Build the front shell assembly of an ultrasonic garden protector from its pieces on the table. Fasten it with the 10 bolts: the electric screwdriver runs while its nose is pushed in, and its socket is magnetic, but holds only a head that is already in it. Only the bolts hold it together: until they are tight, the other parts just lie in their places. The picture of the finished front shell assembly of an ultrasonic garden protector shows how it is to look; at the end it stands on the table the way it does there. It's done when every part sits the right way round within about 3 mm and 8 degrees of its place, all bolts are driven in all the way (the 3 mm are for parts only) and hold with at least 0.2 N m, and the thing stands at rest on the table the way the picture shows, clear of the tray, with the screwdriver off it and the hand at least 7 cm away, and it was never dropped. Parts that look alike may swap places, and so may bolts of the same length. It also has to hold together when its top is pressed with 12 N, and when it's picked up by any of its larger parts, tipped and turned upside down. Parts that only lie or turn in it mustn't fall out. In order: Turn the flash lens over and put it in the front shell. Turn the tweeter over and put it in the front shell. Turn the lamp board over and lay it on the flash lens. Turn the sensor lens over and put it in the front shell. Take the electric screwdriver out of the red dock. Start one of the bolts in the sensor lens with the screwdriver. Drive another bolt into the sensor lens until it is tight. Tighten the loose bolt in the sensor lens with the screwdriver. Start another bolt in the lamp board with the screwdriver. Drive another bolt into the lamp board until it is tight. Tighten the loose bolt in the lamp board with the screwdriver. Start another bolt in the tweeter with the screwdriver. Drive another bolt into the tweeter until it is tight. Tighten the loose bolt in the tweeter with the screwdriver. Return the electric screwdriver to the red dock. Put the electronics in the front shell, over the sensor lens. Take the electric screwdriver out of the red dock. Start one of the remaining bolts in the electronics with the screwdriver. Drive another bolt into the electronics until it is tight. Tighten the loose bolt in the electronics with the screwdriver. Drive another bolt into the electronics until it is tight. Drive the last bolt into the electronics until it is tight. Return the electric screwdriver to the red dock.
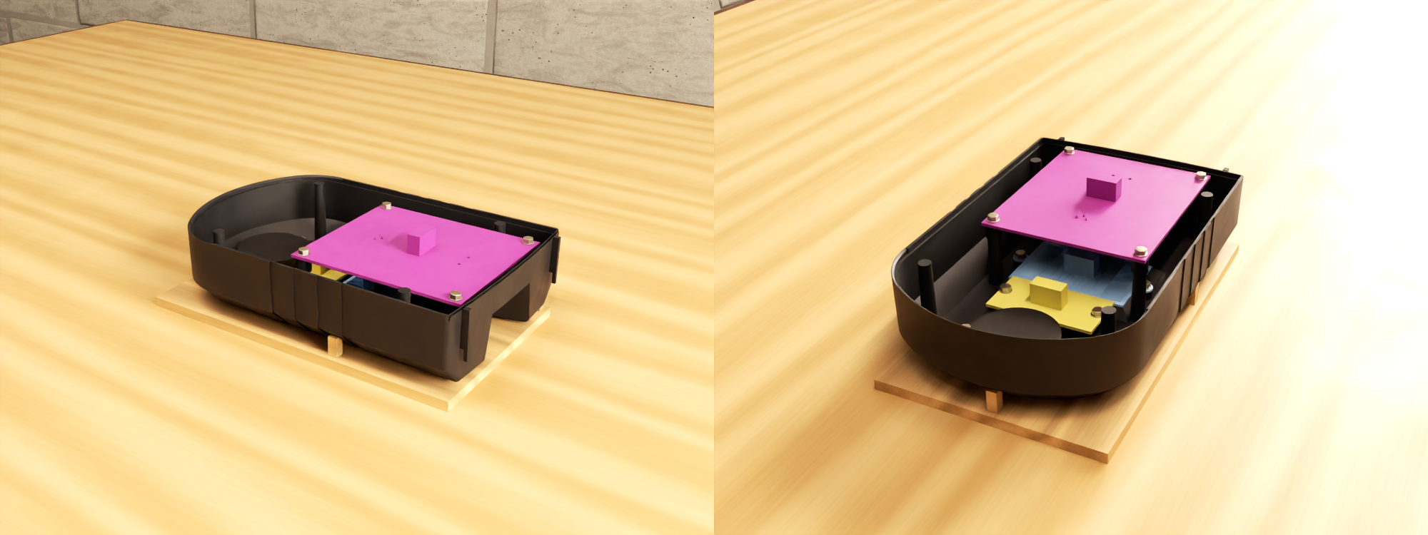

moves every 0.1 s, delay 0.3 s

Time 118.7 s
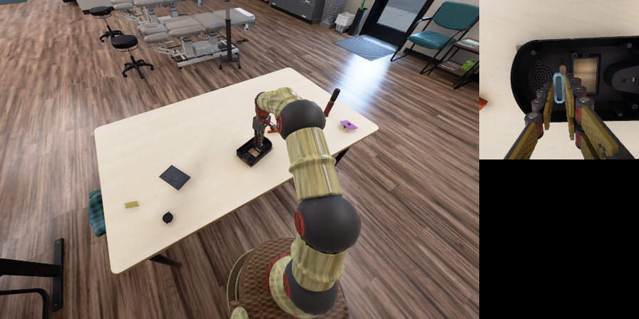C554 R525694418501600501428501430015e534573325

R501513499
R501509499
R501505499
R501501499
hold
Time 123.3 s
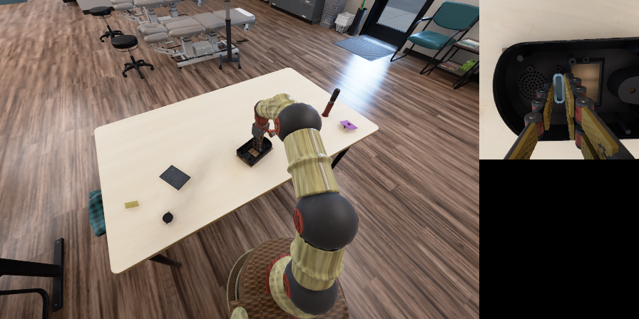C554 R524703417500600502428501431015e533577327

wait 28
R501499498
hold
R502499498
hold
R501499499
hold
R500500499
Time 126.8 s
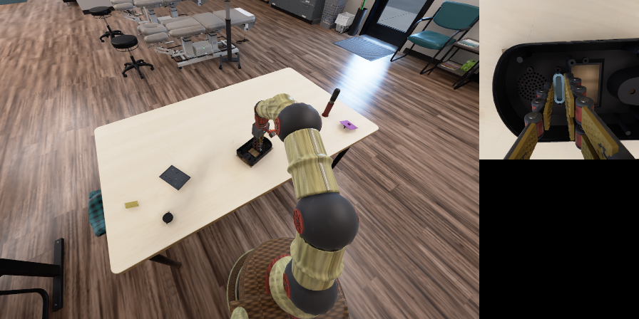C554 R525704416500600502428501431015e534577327

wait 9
R501499499
R501500499
R501501499
R501498499
hold
hold
hold
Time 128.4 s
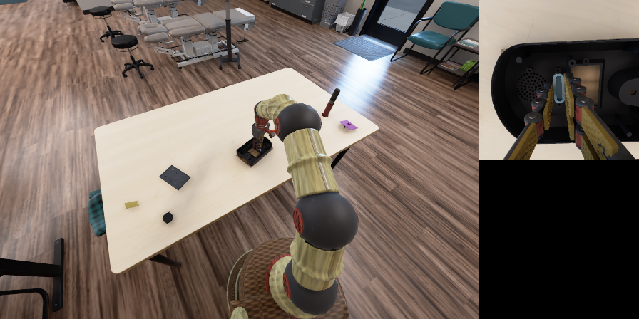C554 R525704417500600501428501431015e533577328

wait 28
R501499499500500500515
R501499499500500500504
hold
R501497499
R501494499500500500508
R500489499
R500482500500500500513
R501476500
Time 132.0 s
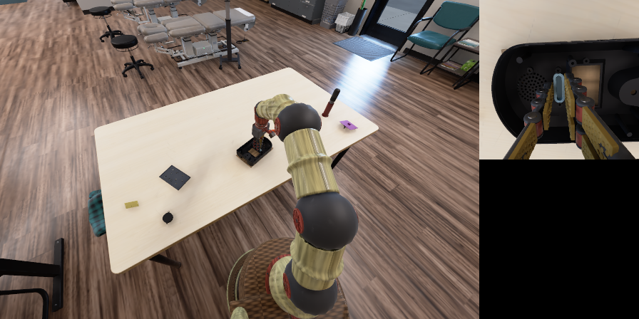C554 R525704416500600501428501431019e534577327

R502474500500500500519
R501478499
R500484499
R500491499
hold
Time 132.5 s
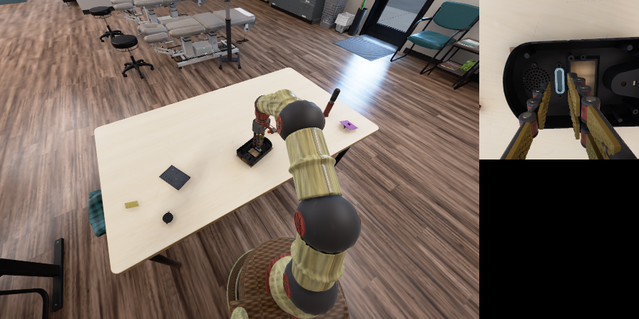C554 R525696417500600501428501431029e534573325

R501498499
hold
hold
hold
hold
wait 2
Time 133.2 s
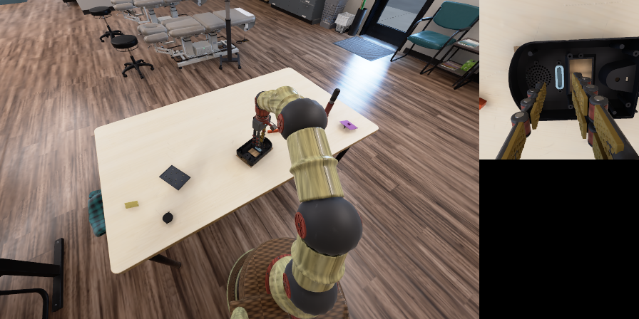C554 R525692417500600501428501431038e534571324

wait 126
R500498498500500500504
R497497496499498500500
R491496491498494500500
R482494485497489500500
R474493478495485500507
R467490472494481500500
R463490469492478500510
R460489468491476501500
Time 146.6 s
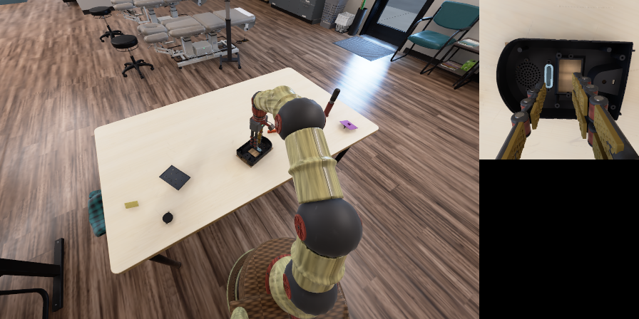C554 R519691412500600498436499423038e532570323

R459491467491476502503
R459491466491476503500
R459491465491476503500
R459491466490476504503
R459492466490476505506
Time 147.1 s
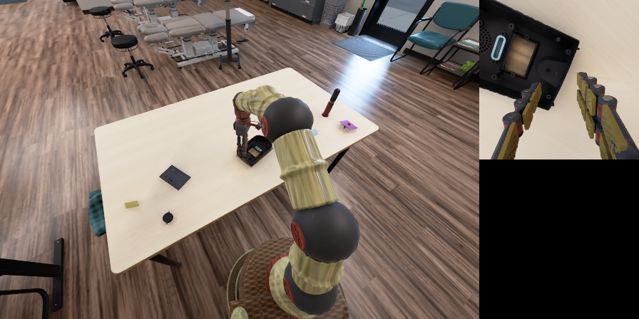C554 R500686397503599485470487406051e523567318

R459494467490477506500
R459495466490477506503
R460496466490477506500
R459497466490477507500
R459498466489478508500
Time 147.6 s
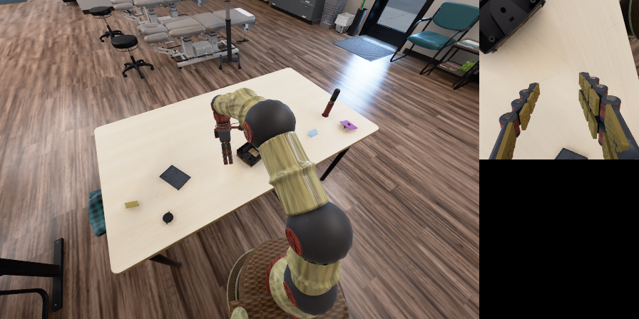C554 R479683380505596471512471405058e513566315

R459500466489478509506
R460503466489478510500
R460503466490479510503
R461504465490479510500
R461505466489479511500
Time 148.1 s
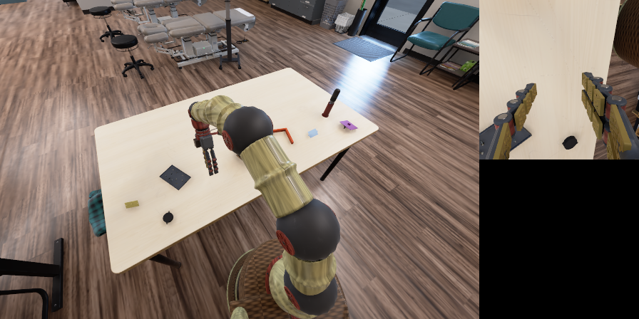C554 R459683363509590457551459424067e502569314

R461507465489480512500
R460507467489481512500
R459508466489481513500
R459508466489481514504
R459509466489481514500
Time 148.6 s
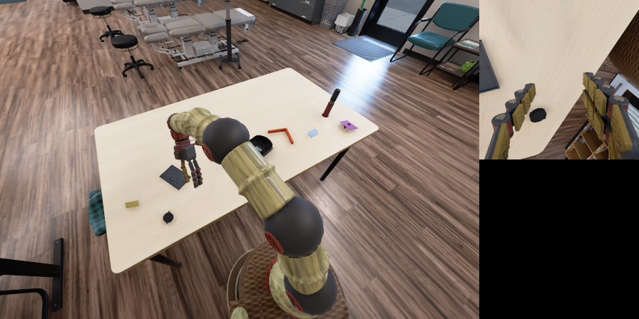C554 R438686346511583445581460457068e490576313

R461508468489482514500
R466508471490485512500
R472506476492488511497
R480504483494492509500
R488502489496495506500
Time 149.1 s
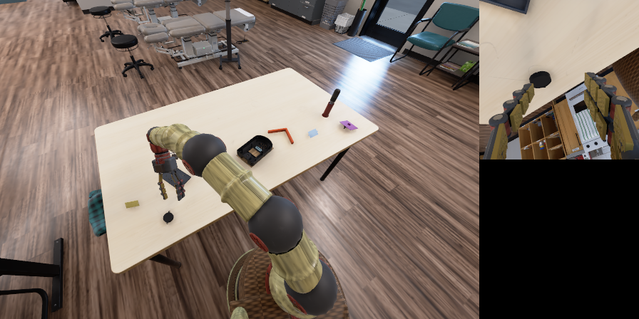C554 R418691330514574434597476494072e477587311

R496500495
hold
R501498499
hold
hold
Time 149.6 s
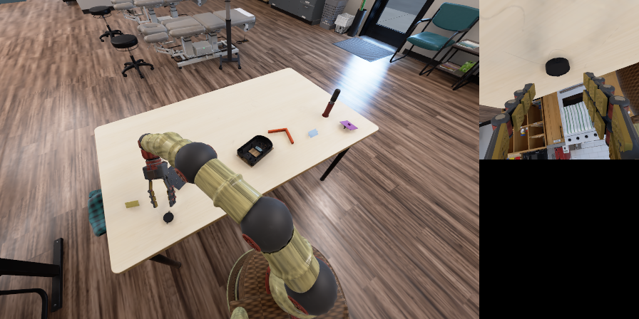C554 R410693324515571431599486507070e471593310

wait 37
R502499498500500500497
R502501496500500500507
R502505494500500500490
R503510489
R504514486
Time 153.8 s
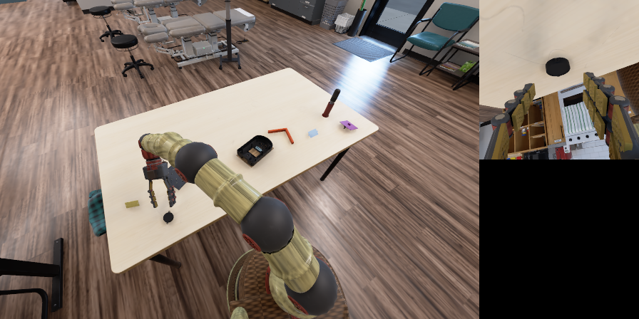C554 R410693324514570431599486506070e471593310

R504515485500500500495
R504513486
R504512489
R503509492
R502506494
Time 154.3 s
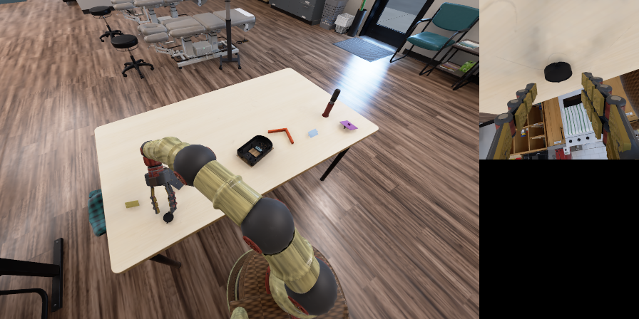C554 R411700318515570430599485506060e470594309

R502505494
R502503495
R502501496
R501499498
hold
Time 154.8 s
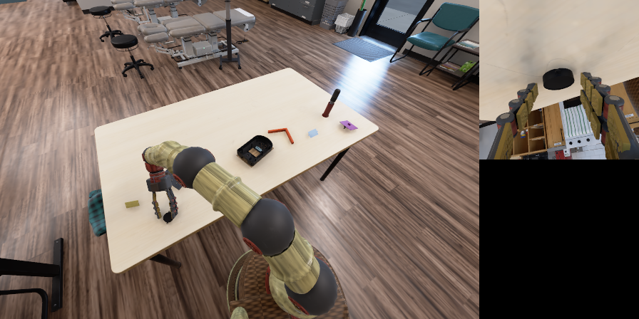C554 R412705315515570430599485506062e469595308

R501498500500500501478
hold
R501498499
hold
hold
hold
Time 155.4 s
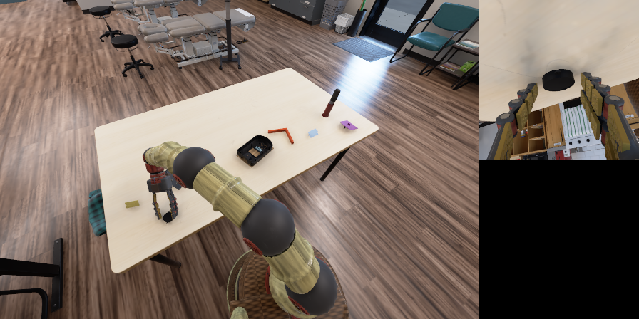C554 R412705314514570430599486506062e469595308

hold
hold
R501498499500500500492
hold
hold
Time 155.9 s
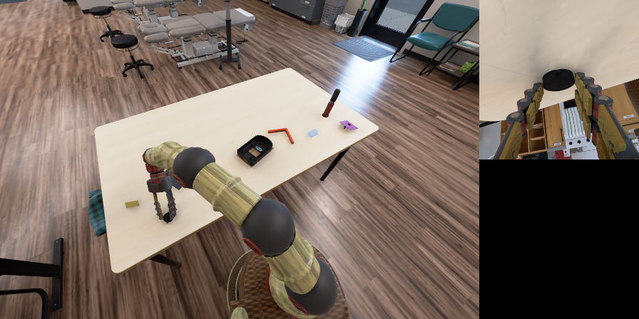C554 R412705314514570430599486506045e469595307

hold
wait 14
R501496500
R501493500501500500500
R501490500503500499500
R500487500507501497500
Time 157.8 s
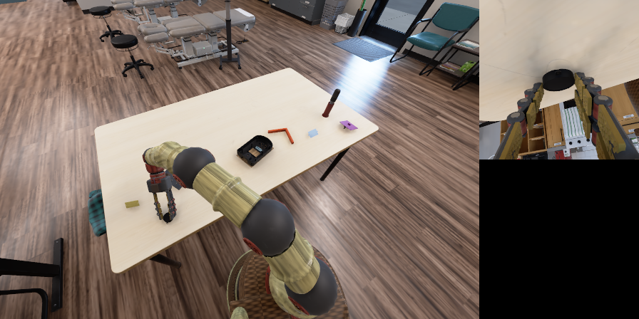C554 R412705314514570430599486506045e469595308

R498483501513501495500
R497480502519502492500
R496480502524502491500
R495482503528503490500
R494485504529504490500
